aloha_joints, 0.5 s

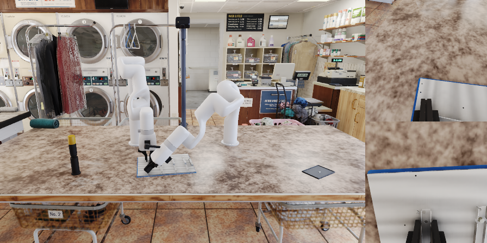R joints 58 0 -37 156 0 25 -165, 376 -209 34, 0 0 -100, -11 99 0, 11. L joints 11 55 40 105 4 -8 -51, 528 -186 39, 21 -68 -70, -96 -29 -1, 0. Camera 1715 -6 627, -96 0 -27, 0 100 0
[0.189, 0.959, 0.702, 1.829, 0.074, -0.132, -0.897, 0.00, 1.018, -0.005, -0.654, 2.720, -0.006, 0.430, -2.887, 0.13]

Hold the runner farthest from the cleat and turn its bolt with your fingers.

[0.245, 0.932, 0.649, 1.837, 0.114, -0.157, -0.853, 0.00, 1.018, -0.005, -0.654, 2.720, -0.007, 0.429, -2.886, 0.00]
